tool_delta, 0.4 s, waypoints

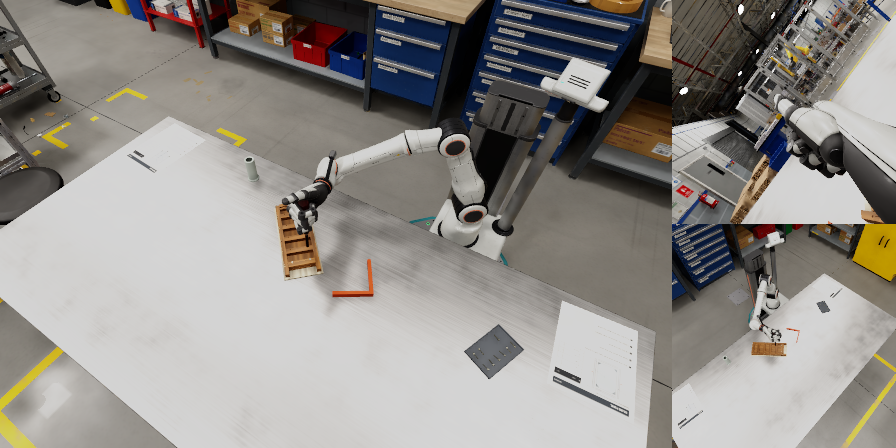R -64 847 667, 32 -6 -95, -95 -7 -32, 0, tips 92 135 113, 31 54 89, 8 50 80, -17 51 71, -40 57 90. Base. Camera 1847, 0 78 63, 100 0 0

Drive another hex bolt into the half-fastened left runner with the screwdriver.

R526530389489554512500t499501500i500503496m500504498r500501498l500501499 B500500500
